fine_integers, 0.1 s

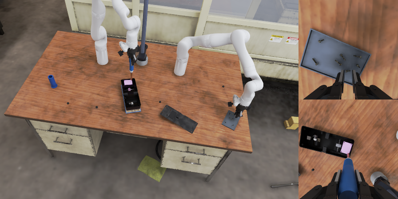R 285 -36 1020, 0 -2 -100, -82 -57 1, 30. L 449 763 802, 0 0 -100, -100 2 0, 17. Camera 1488 198 2151, -62 -4 -79, -14 99 5
28511,-3578,102027,27725,-14423,51,2968,44873,76292,80175,22020,-22403,-52,1700

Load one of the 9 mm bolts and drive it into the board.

28531,-3685,102127,27802,-14484,-35,1986,44878,76281,80207,22027,-22399,-52,1700
